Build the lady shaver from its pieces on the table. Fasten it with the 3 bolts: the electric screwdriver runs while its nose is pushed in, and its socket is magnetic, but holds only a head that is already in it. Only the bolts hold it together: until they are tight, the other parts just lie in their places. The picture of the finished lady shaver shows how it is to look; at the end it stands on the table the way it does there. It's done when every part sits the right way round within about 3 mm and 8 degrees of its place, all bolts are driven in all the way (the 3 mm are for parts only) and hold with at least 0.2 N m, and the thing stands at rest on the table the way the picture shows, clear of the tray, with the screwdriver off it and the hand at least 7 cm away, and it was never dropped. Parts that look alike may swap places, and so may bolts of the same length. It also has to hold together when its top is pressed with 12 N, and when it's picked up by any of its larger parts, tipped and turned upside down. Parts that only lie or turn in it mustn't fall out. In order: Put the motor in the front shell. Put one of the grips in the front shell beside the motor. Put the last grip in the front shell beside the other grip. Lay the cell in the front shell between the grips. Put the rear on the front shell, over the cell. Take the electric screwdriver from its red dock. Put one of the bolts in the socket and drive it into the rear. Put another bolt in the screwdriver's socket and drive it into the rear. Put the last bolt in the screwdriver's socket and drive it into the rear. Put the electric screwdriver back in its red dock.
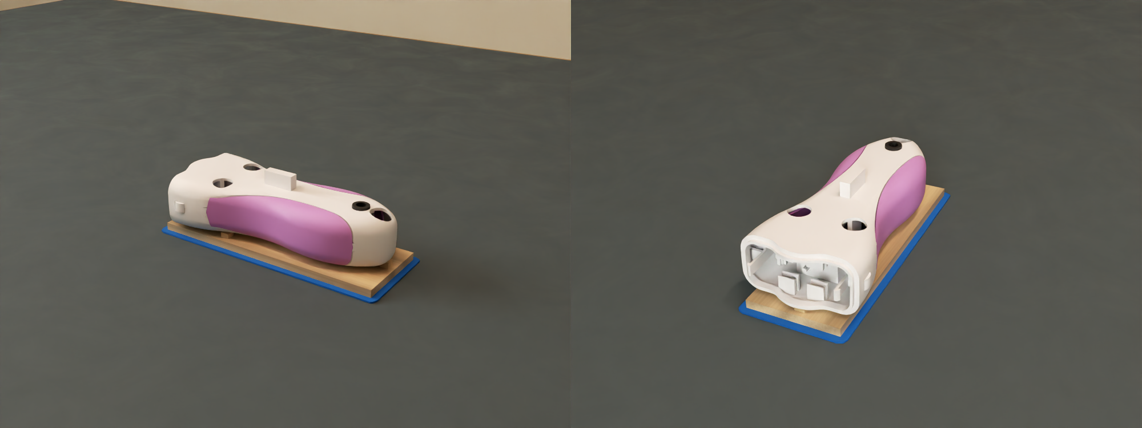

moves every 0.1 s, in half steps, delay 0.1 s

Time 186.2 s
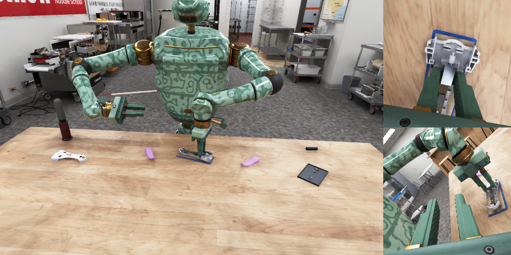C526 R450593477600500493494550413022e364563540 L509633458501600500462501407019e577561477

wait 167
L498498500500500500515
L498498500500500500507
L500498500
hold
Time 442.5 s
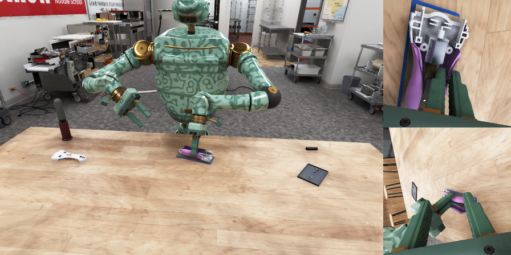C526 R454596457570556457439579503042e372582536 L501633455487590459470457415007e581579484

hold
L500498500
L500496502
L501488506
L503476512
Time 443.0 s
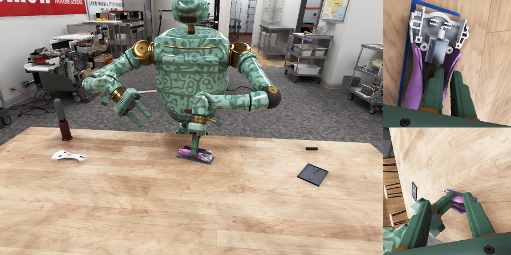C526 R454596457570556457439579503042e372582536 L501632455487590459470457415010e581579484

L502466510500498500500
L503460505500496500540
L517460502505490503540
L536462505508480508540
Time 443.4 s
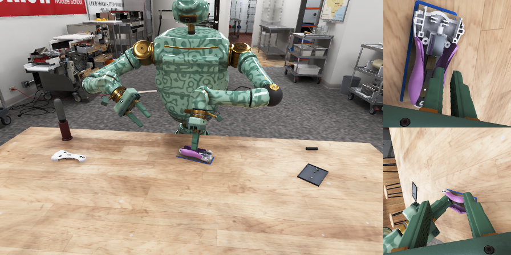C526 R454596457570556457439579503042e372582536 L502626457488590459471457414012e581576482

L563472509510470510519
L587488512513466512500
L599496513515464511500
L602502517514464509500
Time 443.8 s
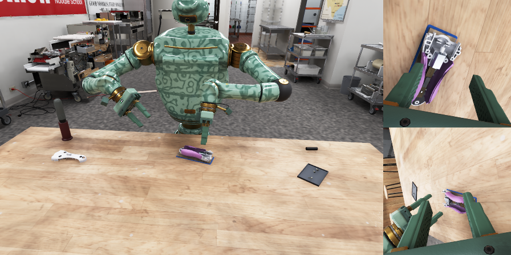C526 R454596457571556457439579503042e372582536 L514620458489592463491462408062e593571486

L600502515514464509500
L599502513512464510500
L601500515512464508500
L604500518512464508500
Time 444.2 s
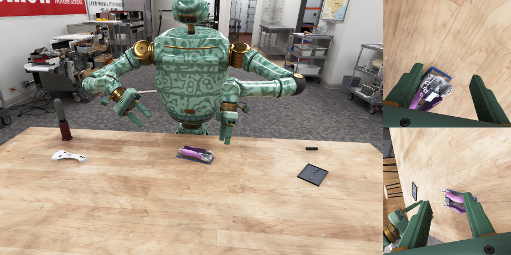C526 R454596457571556457439579503042e372582536 L535620461490595470519472406062e611568497

L604500518514464507500
L602500517511464506500
L602502517511464504500
L602502517511464506500
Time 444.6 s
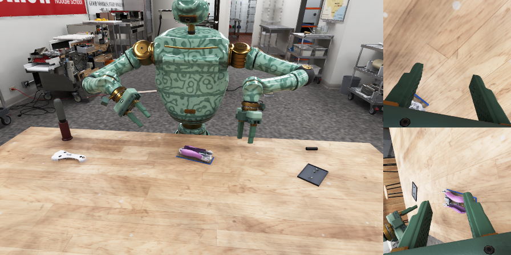C526 R454596457571556457439579503042e372582536 L557621464492597476545482413062e625562513

L601502515511464506500
L601502515511464504500
L599500513511464502500
L597500514511462502500
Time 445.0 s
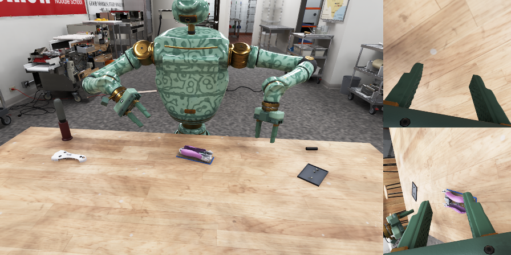C526 R454596457571556457439579503042e372582536 L579621468494598482567490427062e633555529

L598500516511462502500
L602500519511464502500
L604500518511464502500
L602500517508462500500
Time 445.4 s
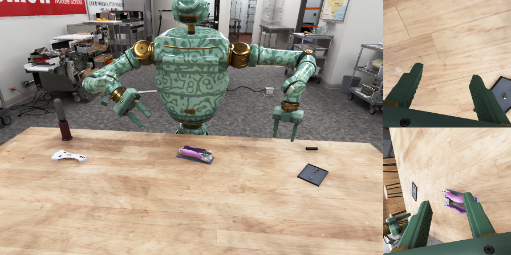C526 R454596457571556457439579503042e372582536 L601621471496599488585497447062e636550540

L601500515510462500500
L601502513510462500500
L597508514510460498500
L588514518509460496500
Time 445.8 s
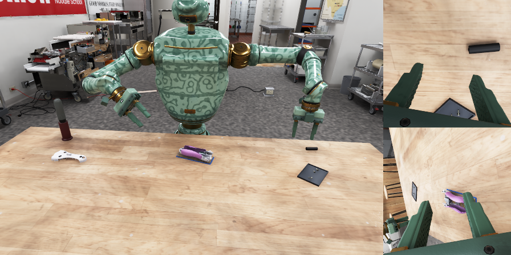C526 R454596457571556457439579503042e372582536 L623622474498600495596501473062e636546545

L558522514507470496500
L524530507503484497500
L502524502
L498508500500498500500
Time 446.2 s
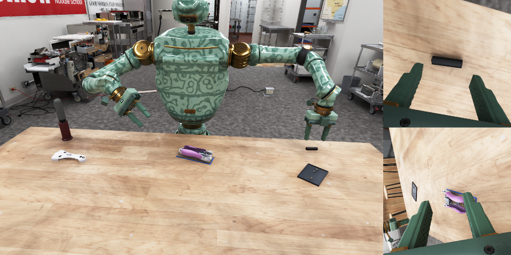C526 R455596457570556457439579503042e372582536 L635626476500600500600500494062e636547545

hold
hold
hold
hold
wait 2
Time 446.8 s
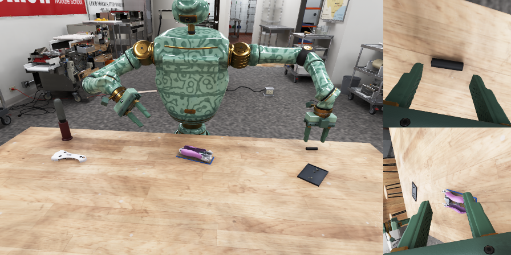C526 R454596457570556457439579503042e372582536 L635627476500600500600500495062e636547545

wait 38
L500504500500498498500
L500514502500492498500
L498522502500488500500
L500526502
L502524500500496500500
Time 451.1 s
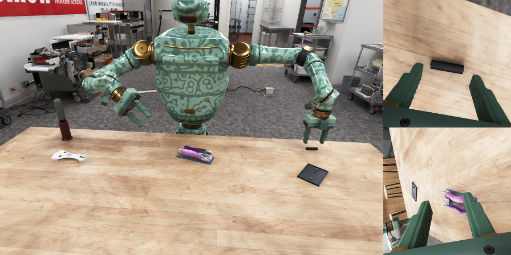C526 R454596457570556457439579503042e372582536 L635630476500600500600500500062e636548544

L500518500
L498514500
L500510500
L500508500
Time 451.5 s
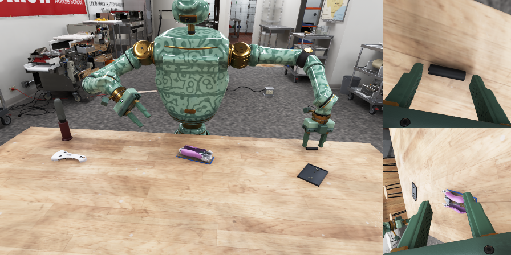C526 R454596457570556457439579503042e372582536 L635635476500600500600500502062e636549542

L500506500
hold
L498500500
L498500500500500500497
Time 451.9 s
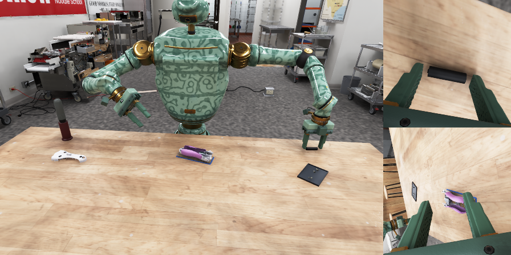C526 R454596457570556457439579503042e372582536 L635636476500600500600500502062e636550542

hold
L500498500500500500497
hold
L500498502498500500497
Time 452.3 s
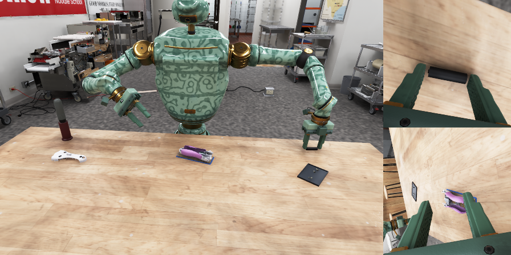C526 R454596457570556457439579503042e372582536 L635636476500600500600500502056e636550542

L500500502
L500500502500500500497
hold
L500498500500500500497
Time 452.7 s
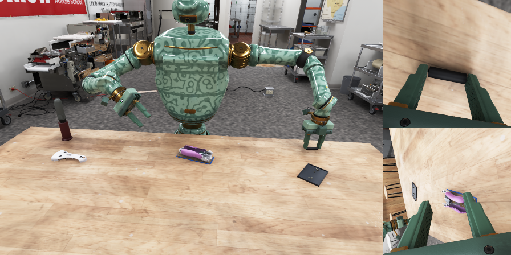C526 R454596457570556457439579503042e372582536 L635636476500600499600500502050e636549542

hold
L500500500500500500497
hold
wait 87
R500500500500500500482 L500498500
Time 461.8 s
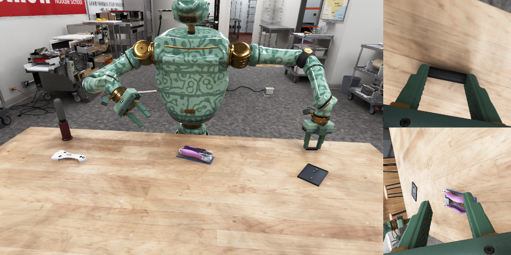C526 R454596457570556457439579503042e372582536 L635636476500600500600500502048e636550542

R492502500508504500500 L500484500
R482506502519510502500 L498468500500504500500
R455512502529520504500 L484456499500524500500
R430520499538526506500 L463454498500546500500
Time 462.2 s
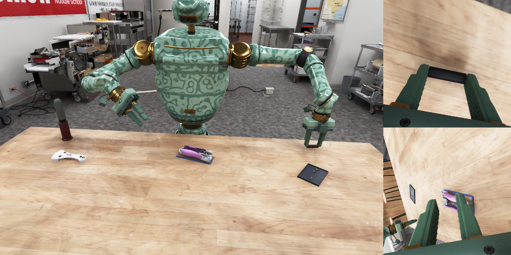C526 R452597457568561459439578514024e372581535 L635632476500600500600500499048e636549543

R413526496544530507500 L437462493500560500500
R405530496545534509500 L418476489500568500500
R403530498543536509500 L408488489502568500500
R402530501541538511500 L402494491502568500500
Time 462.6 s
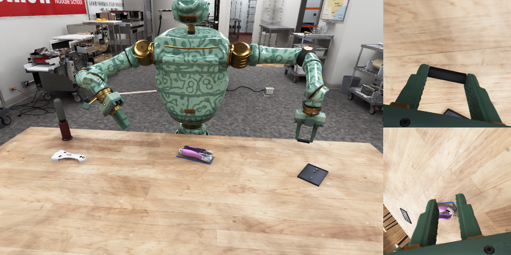C526 R433603456555576466443565551024e368573537 L620625474500600499589499455048e636548543

R400528501540540514500 L402496491500568500500
R399528497538542514500 L402498491500568502500
R397528498536544515500 L404496490500566502500e487520452
R398528502534544515500 L405494488500566500500
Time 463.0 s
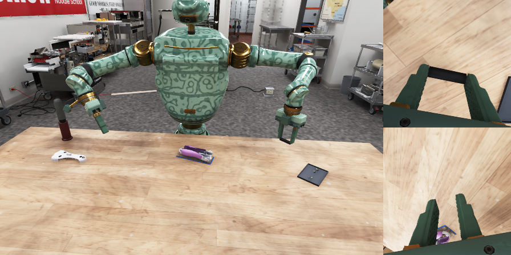C526 R412609456539589475459541581024e366568537 L599624473500600500556500417048e635553535

R398528504531546518500 L403490486500568500500
R400528503529546520500 L399494489500568502500
R402526499527548523500 L399494489500566502500
R404526500525548523500 L402496491500566500500e462524428
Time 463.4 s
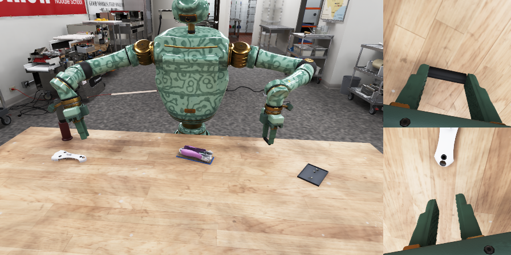C526 R390615456521597486486517598024e366565535 L578623470500600500510500400048e630558523

R410530501522548524500 L402494491500566500500
R424536498519544522500 L400494493500566500500
R451538498512530518500 L403494495500566502500
R481536498506516511500 L405496494500566502500
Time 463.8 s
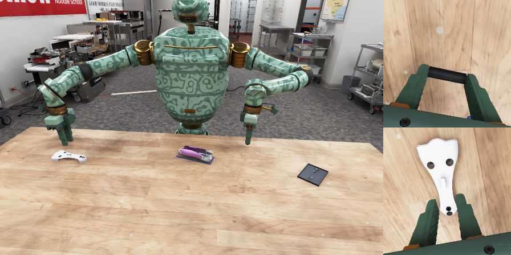C526 R372622456504600498518501598024e369566530 L557622468500600500461500408048e621563507

R496524501 L404496492500566502500
L402496491498568500500
L403494488498566500500
L403494488500566500500
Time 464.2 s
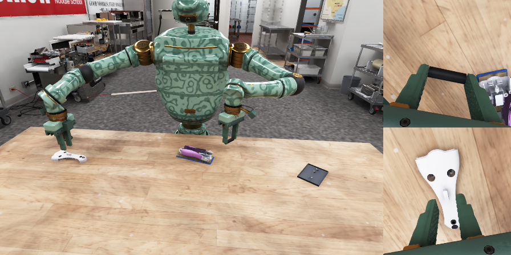C526 R371626456500600500522500598024e370568528 L537621466500600500422500438048e607568494

L404494490500566502500
L404496492498568502500
L404496492498570500500
L406496492498570500500
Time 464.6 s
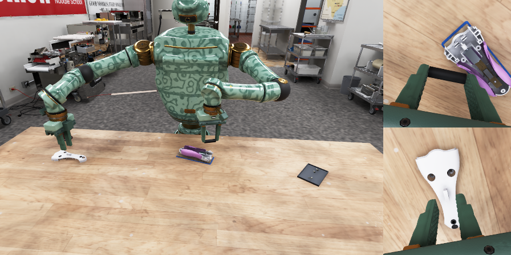C526 R371626456500600500522500598024e370568528 L516620464500600500401500483048e588571483

L416502492498566502500
L433510492498560502500
L460520494500542502500
L487528499500522500500
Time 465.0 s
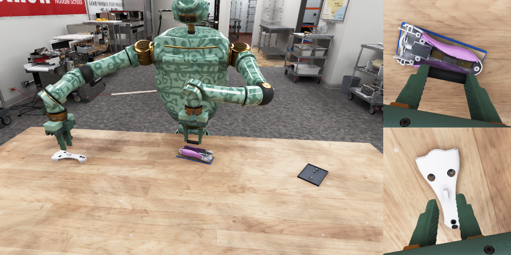C526 R371626456500600500522500598024e370568528 L500622462500600500405500530048e571574479

L500522500498510500500
hold
hold
hold
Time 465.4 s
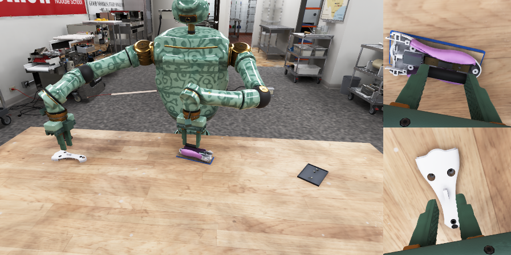C526 R371626456500600500522500598024e370568528 L499625462500600500407500537048e568578480

L502500500
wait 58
L500502502
L498508500
L498514498e495518505
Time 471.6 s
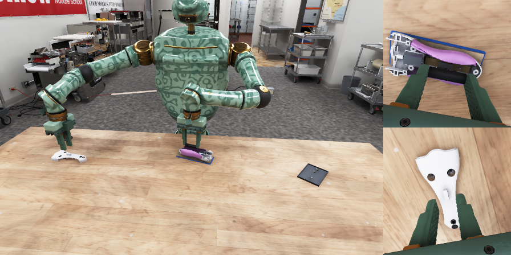C526 R371626456500600500522500598024e370568528 L499626462500600500407500536048e569578480

L500512500
L500508502
L500508502
L500510502
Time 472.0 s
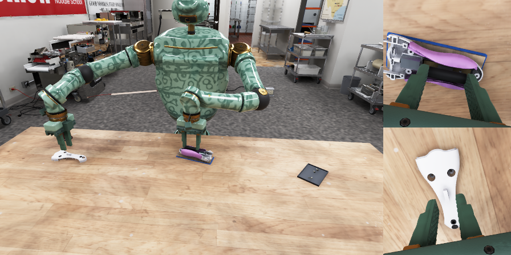C526 R371626456500600500522500598024e370568528 L499628462500600500407500536048e568580481

L500508500
L500504500
L500504502
L500504502
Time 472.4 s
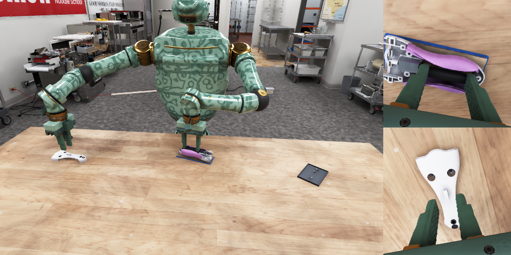C526 R371626456500600500522500598024e370568528 L499630462500600500407500536048e568582482

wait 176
L502500500
hold
hold
hold
hold
hold
hold
hold
hold
hold
hold
hold
hold
hold
hold
hold
hold
hold
hold
hold
hold
hold
hold
hold
hold
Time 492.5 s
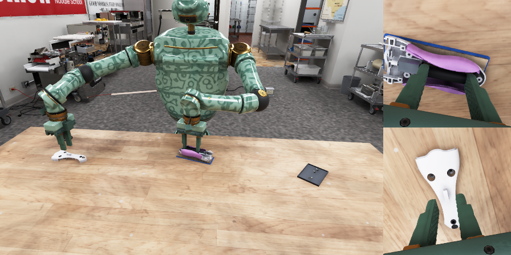C526 R371626456500600500522500598024e370568528 L499631462500600500407500536048e568582482

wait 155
L500500502500500500509
R502508500
R503520497500500498500
R503526497 L500498500
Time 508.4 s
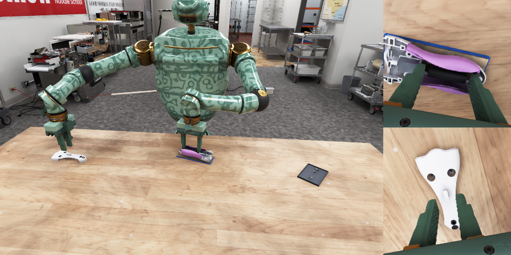C526 R371628456501600500522500598024e370568528 L499631462500600500407500536057e568582482

R502524498 L500496500
R500520500498500500500 L500486500
R500516500 L500470500
R500512500 L512454499
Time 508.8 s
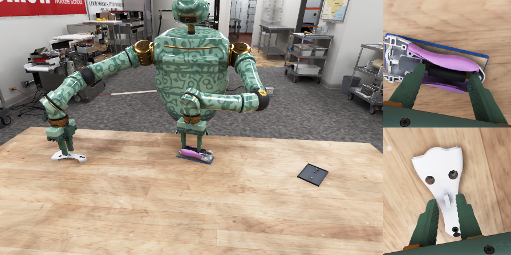C526 R372633455501600499522501598024e371570528 L499629462500600500407500536057e568581482

R500510500 L532442497
R500506502 L554438494
R502504502500500500476 L570442493
L580448491
